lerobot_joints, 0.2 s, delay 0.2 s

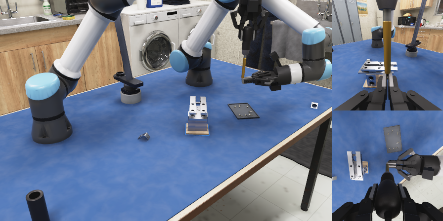R joints 44 37 39 76 90 -91, 493 188 365, 1 1 -100, 71 71 1, 35. L joints -8 35 85 40 54 6, 508 207 186, -70 -70 -15, -71 71 0, 2. Camera 1119 -760 592, -68 59 -44, 66 75 -1
{"right_j1.pos": 44.1, "right_j2.pos": 36.6, "right_j3.pos": 38.7, "right_j4.pos": 75.7, "right_j5.pos": 89.8, "right_j6.pos": -90.9, "right_grip.pos": 41, "left_j1.pos": -8.3, "left_j2.pos": 34.7, "left_j3.pos": 84.7, "left_j4.pos": 40.3, "left_j5.pos": 53.8, "left_j6.pos": 6.5, "left_grip.pos": 2}

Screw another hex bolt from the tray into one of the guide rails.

{"right_j1.pos": 44.2, "right_j2.pos": 36.5, "right_j3.pos": 38.9, "right_j4.pos": 75.9, "right_j5.pos": 89.9, "right_j6.pos": -90.8, "right_grip.pos": 29, "left_j1.pos": -8.4, "left_j2.pos": 34.8, "left_j3.pos": 84.5, "left_j4.pos": 39.6, "left_j5.pos": 53.8, "left_j6.pos": 6.1, "left_grip.pos": 0}
